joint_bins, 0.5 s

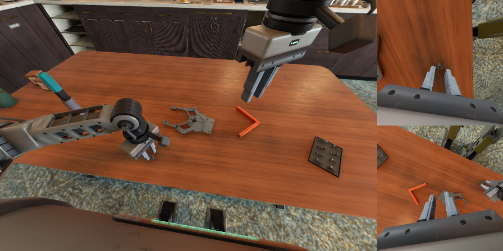R joints 115 34 -90 111 -66 96 -137, 359 -99 1052, 0 0 -100, -57 82 0, 23. L joints 46 53 -67 133 -118 96 -43, 297 181 800, 0 0 -100, -90 43 0, 24. Torso joints 362. Base. Head 8 52. Camera 114 10 1228, 61 8 -79, 14 -99 0

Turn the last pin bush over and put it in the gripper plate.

128 128 128 128 128 128 128 54 122 127 123 123 119 121 125 35 128 128 128 128 128 128
